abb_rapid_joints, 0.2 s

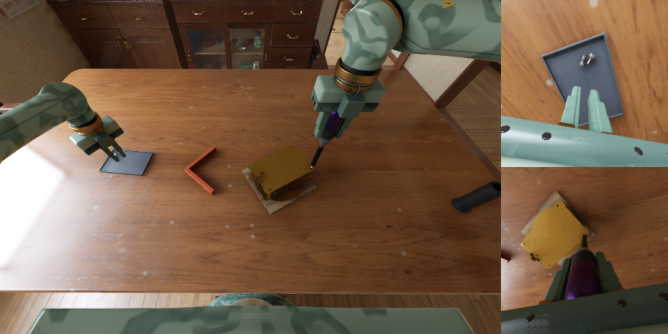R joints 115 41 -102 107 -112 102 -147, 482 -177 223, 0 0 -100, 0 -100 0, 34. L joints 71 53 -69 69 106 -97 95, 556 428 43, 1 -3 -100, 79 -62 2, 13. Torso joints 273. Base. Head 0 55. Camera 166 0 536, 57 0 -82, 0 -100 0
T_ROB_R: MoveAbsJ [115.3,41.0,-101.8,107.1,-111.8,102.4,-147.1], vmax, fine, tool0;
T_ROB_R: g_MoveTo 34.0;
T_ROB_L: MoveAbsJ [71.3,53.2,-68.6,69.3,106.4,-97.3,95.3], vmax, fine, tool0;
T_ROB_L: g_MoveTo 12.8;
Set_torso [272.7];
Set_base [0.0,0.0,0.0];
Set_head [-0.1,55.0];

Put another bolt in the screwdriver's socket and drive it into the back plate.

T_ROB_R: MoveAbsJ [115.4,41.0,-101.8,107.0,-111.7,102.6,-147.3], vmax, fine, tool0;
T_ROB_R: g_MoveTo 0.0;
T_ROB_L: MoveAbsJ [71.6,52.0,-68.3,64.1,104.8,-97.6,90.5], vmax, fine, tool0;
